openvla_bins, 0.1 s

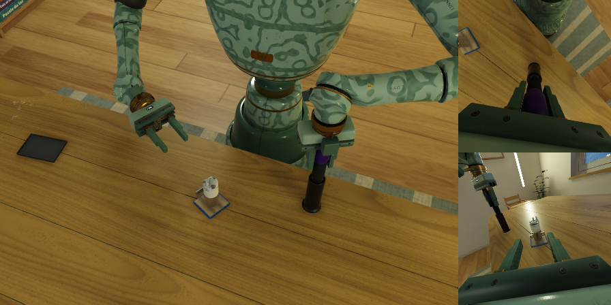R -138 -28 1180, 62 68 -40, -78 48 -39, 50. L 203 22 1055, 2 64 77, 99 -11 6, 35. Base. Camera 989, -1 -65 -76

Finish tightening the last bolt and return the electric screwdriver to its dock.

128 128 128 128 128 128 117 128 128 128 128 128 128 136 128 128 128
